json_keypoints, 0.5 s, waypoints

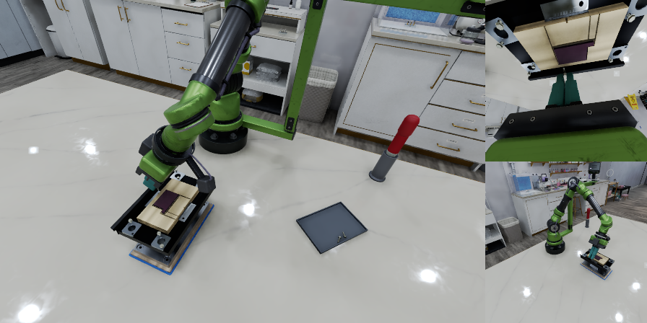R 351 7 124, 0 -50 -87, 100 1 -1, 6. Camera 607 294 500, -70 -25 -67, -38 92 6
{"arm": {"points": [351.8, 67.5, 228.0, 338.4, 7.1, 124.3, 364.2, 7.4, 124.0]}}

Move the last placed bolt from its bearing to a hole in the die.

{"arm": {"points": [351.9, 68.1, 222.8, 341.0, 8.1, 119.0, 361.5, 8.3, 118.7]}}
